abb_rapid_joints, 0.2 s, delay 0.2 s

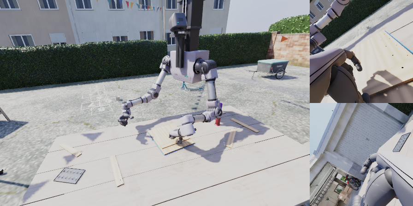R joints 30 0 59 98 -60 1, 625 -12 192, -13 98 15, 99 13 -1, 30, tips 15 16 109, 24 78 110, 5 44 74, -11 40 66, -27 38 59. L joints 0 21 103 69 -98 -78, 369 234 31, -3 -17 -98, 3 98 -18, 31, tips 16 -15 110, 24 -78 111, 5 -44 74, -11 -40 66, -27 -38 60. Torso joints 467. Base. Camera 982 856 734, -52 -75 -41, -81 59 -5
T_ROB_R: MoveAbsJ [30.0,0.0,59.2,98.0,-60.4,0.8], vmax, fine, tool0;
T_ROB_R: g_MoveTo 30.0;
T_ROB_R: Set_thumb [15.4,15.7,108.6];
T_ROB_R: Set_index [23.7,77.6,109.8];
T_ROB_R: Set_middle [5.0,43.7,73.9];
T_ROB_R: Set_ring [-11.3,40.1,66.0];
T_ROB_R: Set_little [-27.0,37.5,59.3];
T_ROB_L: MoveAbsJ [0.5,20.7,103.3,68.9,-97.9,-77.7], vmax, fine, tool0;
T_ROB_L: g_MoveTo 31.3;
T_ROB_L: Set_thumb [15.6,-14.7,109.8];
T_ROB_L: Set_index [23.8,-78.5,110.9];
T_ROB_L: Set_middle [5.0,-43.5,74.0];
T_ROB_L: Set_ring [-11.3,-40.0,66.1];
T_ROB_L: Set_little [-27.1,-37.9,59.6];
Set_torso [467.4];
Set_base [0.0,0.0,0.0];

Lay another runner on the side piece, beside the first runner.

T_ROB_R: MoveAbsJ [29.9,0.1,59.2,97.9,-60.4,0.9], vmax, fine, tool0;
T_ROB_R: g_MoveTo 30.4;
T_ROB_R: Set_thumb [15.5,16.3,108.5];
T_ROB_R: Set_index [23.6,78.2,109.8];
T_ROB_R: Set_middle [5.0,43.4,73.9];
T_ROB_R: Set_ring [-11.5,40.1,66.1];
T_ROB_R: Set_little [-27.1,37.5,59.1];
T_ROB_L: MoveAbsJ [-0.8,22.1,105.8,70.5,-97.7,-76.1], vmax, fine, tool0;
T_ROB_L: g_MoveTo 31.7;
T_ROB_L: Set_thumb [15.2,-14.5,110.3];
T_ROB_L: Set_index [23.7,-78.6,110.8];
T_ROB_L: Set_middle [5.0,-43.5,74.1];
T_ROB_L: Set_ring [-11.5,-40.1,65.3];
T_ROB_L: Set_little [-27.4,-37.9,59.7];
